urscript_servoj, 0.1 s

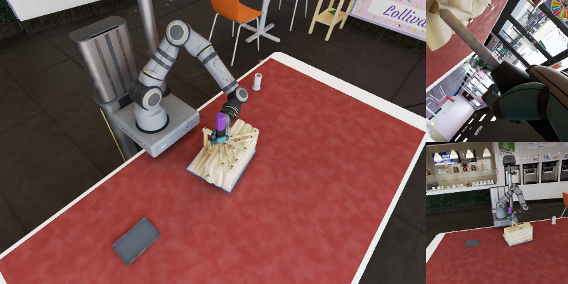R joints -88 39 -61 116 -47 73 37, 389 7 255, -34 -93 -13, 94 -33 -9, 0, tips 31 55 86, 16 29 62, 5 28 61. Torso joints 516. Base. Camera 761 -390 946, -40 46 -79, 74 67 1
servoj([-1.5438, 0.6804, -1.0681, 2.0202, -0.8209, 1.2772, 0.6491])
rq_move(255)
set_thumb([0.031, 0.055, 0.086])
set_index([0.016, 0.029, 0.062])
set_middle([0.005, 0.028, 0.061])
set_torso([0.516])
set_base([0.000, 0.000, 0.0000])

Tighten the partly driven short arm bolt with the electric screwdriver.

servoj([-1.5368, 0.6906, -1.0613, 2.0168, -0.8160, 1.2812, 0.6444])
set_thumb([0.029, 0.062, 0.081])
set_index([0.018, 0.036, 0.043])
set_middle([0.005, 0.037, 0.047])
